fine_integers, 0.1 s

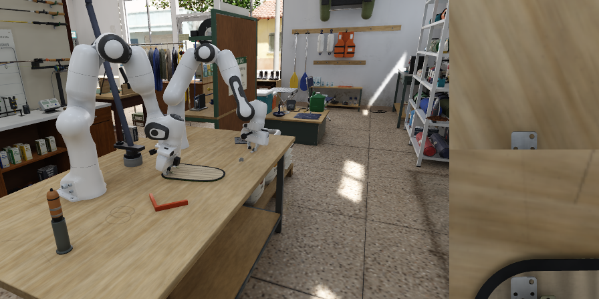R 274 -66 33, -27 -2 -96, -13 99 1, 29. L 542 435 25, -10 -23 -97, -92 40 0, 33. Camera 1134 -1221 605, -40 86 -32, 91 42 -2
27384,-6606,3326,1919,-28622,57,2850,54174,43543,2547,15983,-24406,2054,3348

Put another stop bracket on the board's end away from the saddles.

27383,-6605,3328,1917,-28625,62,2850,54187,43639,2547,15986,-24410,2057,4148
